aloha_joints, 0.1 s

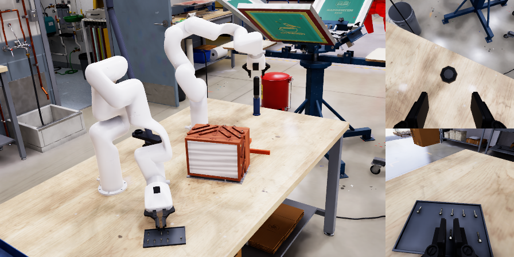R joints -2 12 3 158 -129 56 171, 445 -450 39, 62 -63 -47, -72 -70 0, 10. L joints -31 -29 -19 142 -43 61 -93, 219 688 270, -22 45 -87, 90 44 0, 62. Camera 1299 -1315 907, -57 73 -39, 80 59 -7
[-0.542, -0.511, -0.328, 2.474, -0.753, 1.067, -1.620, 0.70, -0.039, 0.205, 0.050, 2.758, -2.250, 0.973, 2.983, 0.12]

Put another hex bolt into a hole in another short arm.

[-0.542, -0.511, -0.328, 2.474, -0.752, 1.068, -1.621, 0.70, -0.037, 0.226, 0.052, 2.756, -2.256, 0.987, 3.000, 0.12]
